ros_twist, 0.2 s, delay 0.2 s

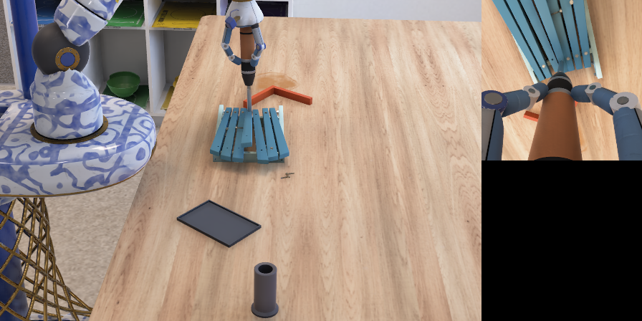R 403 377 171, 7 -7 -100, -69 71 -10, 29, tips 0 -26 146, 17 11 144, -17 12 145. Base. Camera 531 -1468 903, -7 87 -48, 100 8 0

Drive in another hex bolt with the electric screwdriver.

twist: {linear: {x: 0.000, y: 0.003, z: 0.007}, angular: {x: 0.00, y: 0.00, z: 0.00}}
gripper: {position: 0.014}
thumb: {thumb_x: 0.000, thumb_y: 0.000, thumb_z: 0.000}
index: {index_x: 0.000, index_y: 0.000, index_z: 0.000}
middle: {middle_x: 0.000, middle_y: 0.000, middle_z: 0.000}
cmd_vel: {linear: {x: 0.000, y: 0.000}, angular: {z: 0.00}}
